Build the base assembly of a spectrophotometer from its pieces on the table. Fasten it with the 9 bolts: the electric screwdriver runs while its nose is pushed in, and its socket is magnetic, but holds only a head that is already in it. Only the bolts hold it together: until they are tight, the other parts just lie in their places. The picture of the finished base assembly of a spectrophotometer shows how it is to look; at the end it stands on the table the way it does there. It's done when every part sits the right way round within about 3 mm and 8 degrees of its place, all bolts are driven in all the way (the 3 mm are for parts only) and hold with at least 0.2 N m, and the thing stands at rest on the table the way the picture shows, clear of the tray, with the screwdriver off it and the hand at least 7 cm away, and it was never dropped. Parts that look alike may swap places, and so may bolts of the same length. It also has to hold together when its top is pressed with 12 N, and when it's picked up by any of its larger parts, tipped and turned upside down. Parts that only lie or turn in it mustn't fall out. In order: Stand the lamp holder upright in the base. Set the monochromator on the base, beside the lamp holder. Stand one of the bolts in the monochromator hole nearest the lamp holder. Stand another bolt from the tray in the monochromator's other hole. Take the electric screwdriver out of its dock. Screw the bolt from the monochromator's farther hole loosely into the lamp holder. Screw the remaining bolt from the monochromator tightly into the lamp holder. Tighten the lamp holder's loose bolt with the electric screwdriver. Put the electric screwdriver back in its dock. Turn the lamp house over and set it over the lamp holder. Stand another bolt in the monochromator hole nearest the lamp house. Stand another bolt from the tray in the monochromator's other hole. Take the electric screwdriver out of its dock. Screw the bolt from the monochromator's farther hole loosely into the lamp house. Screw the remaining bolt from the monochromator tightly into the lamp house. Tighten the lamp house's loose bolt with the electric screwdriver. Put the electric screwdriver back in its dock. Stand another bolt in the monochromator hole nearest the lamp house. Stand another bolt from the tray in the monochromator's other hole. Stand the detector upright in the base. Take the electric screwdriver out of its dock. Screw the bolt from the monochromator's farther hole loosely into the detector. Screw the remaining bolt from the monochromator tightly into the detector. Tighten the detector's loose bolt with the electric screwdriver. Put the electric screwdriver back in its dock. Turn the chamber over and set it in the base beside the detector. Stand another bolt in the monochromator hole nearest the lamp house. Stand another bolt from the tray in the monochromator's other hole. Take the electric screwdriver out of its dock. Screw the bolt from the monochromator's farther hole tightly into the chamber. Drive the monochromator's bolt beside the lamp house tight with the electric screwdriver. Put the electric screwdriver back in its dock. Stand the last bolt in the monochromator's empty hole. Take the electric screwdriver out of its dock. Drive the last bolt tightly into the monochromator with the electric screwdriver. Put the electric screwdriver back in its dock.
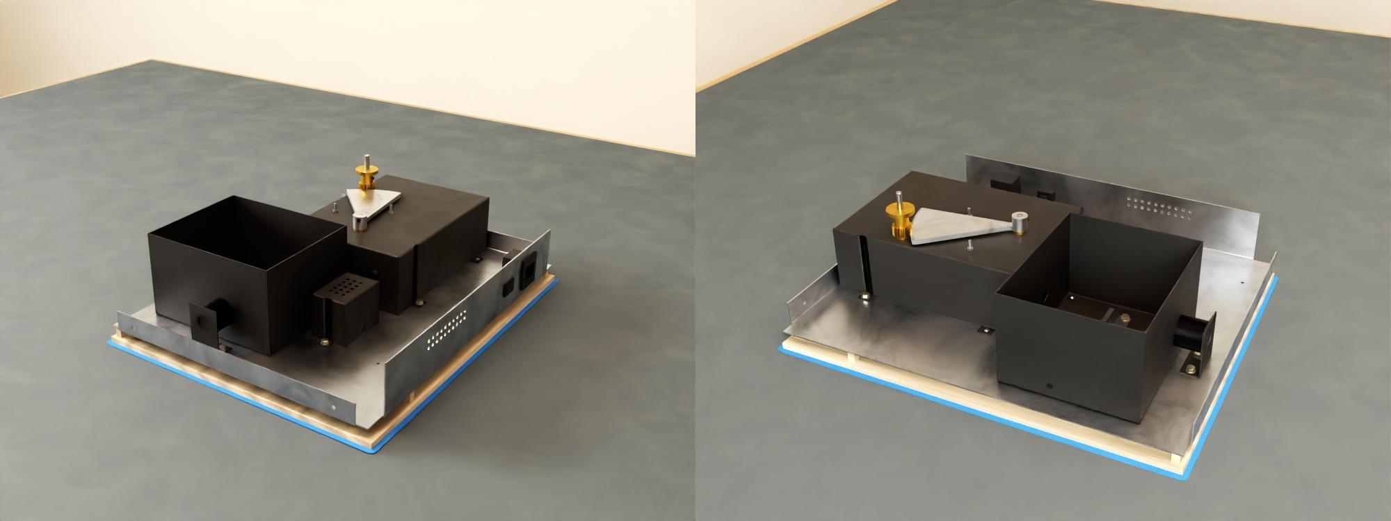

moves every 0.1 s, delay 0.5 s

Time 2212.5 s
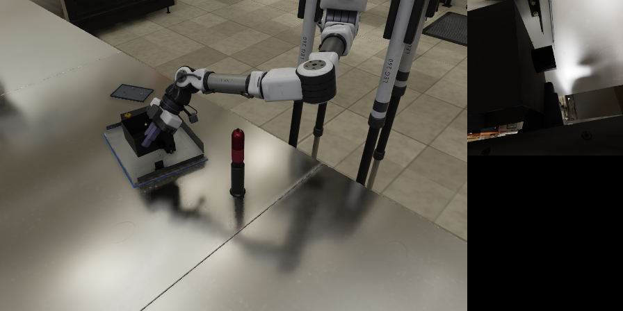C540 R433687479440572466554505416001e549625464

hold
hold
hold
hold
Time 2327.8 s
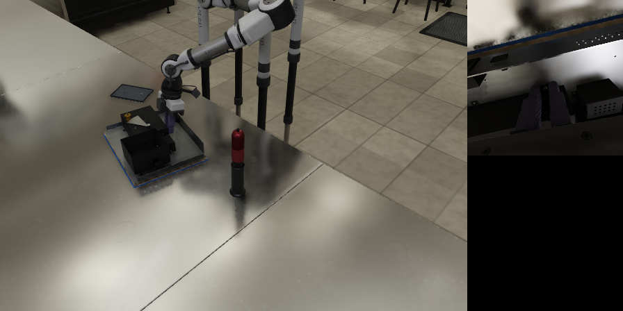C540 R444711529486598485553494415012e532612544

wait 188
R501496501
R501491502501500500520
R499484505502499499500
R496478510503499497500
R489474518506499494500
R482472525509498492500
R477475530511497490500
R474480533513496488500
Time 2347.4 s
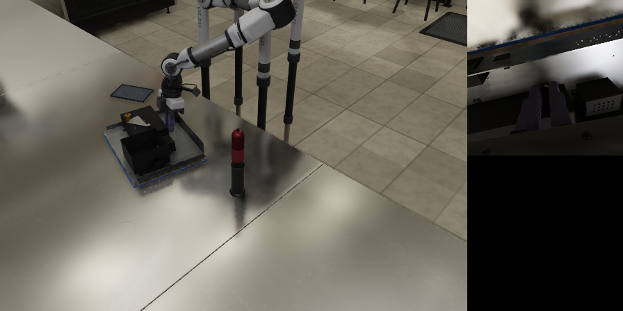C540 R444709529486598485553495415012e533610545

R473487536513496487500
R473493538513496487500
R473500538513496487500
R472505537513496486500
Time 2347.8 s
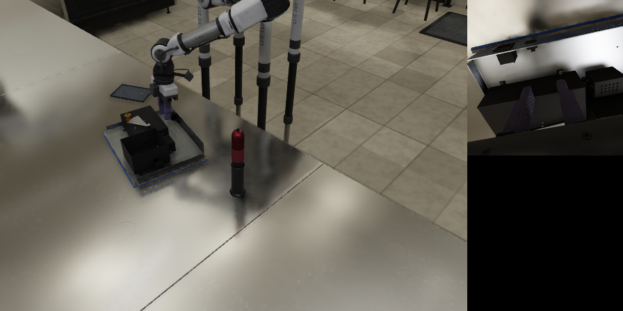C540 R440698536494600494555498416032e526602542

R471511536513496486500
R470514537513496487500
R471516537512497486500
R471517537512497486500
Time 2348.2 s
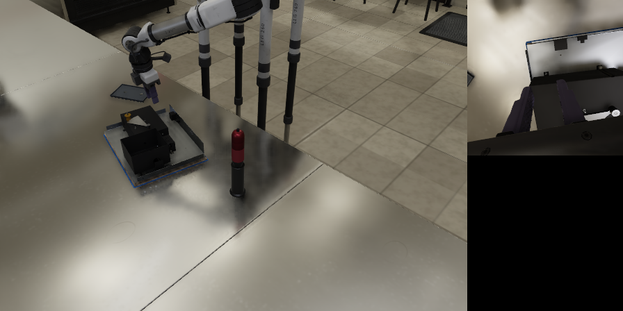C540 R428692552512598513560503420032e505601533

R471518537512497486500
R471519535512497485500
R471518535513497484500
R471516535513497484500
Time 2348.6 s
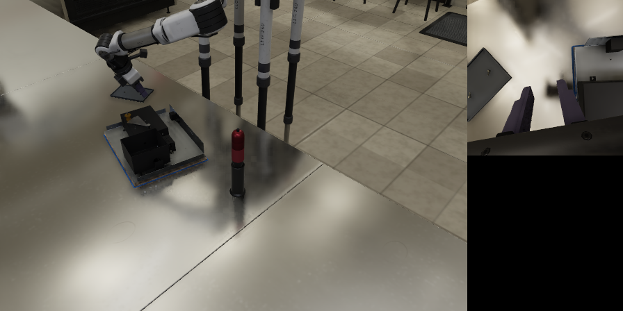C540 R415696568530589533565506425032e480611528

R473515533512497485500
R475514530511498487500
R481511523508499490500
R488507515505499493500
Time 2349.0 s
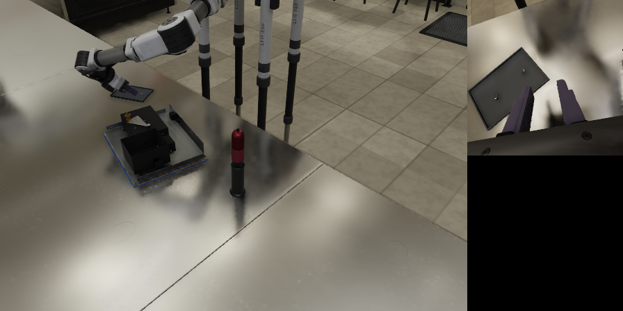C540 R402703584547573550570505429032e456627532

R495503507
R499501503
R500500500500500500500
hold
